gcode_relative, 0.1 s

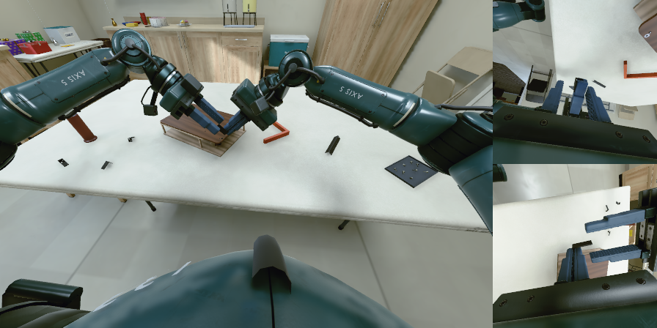R 484 95 181, 0 71 -70, 0 70 71, 2. L 470 123 204, -1 -70 -71, 100 0 -1, 40. Base. Head 6 45. Camera 110 9 426, 70 7 -71, 10 -99 0

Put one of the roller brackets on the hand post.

T1 G91 G1 X0.0 Y0.0 Z0.0 A0.0 B0.0 C0.0 S2.6
T2 G91 G1 X0.0 Y-1.1 Z-1.7 A0.0 B0.0 C0.0 S35.2
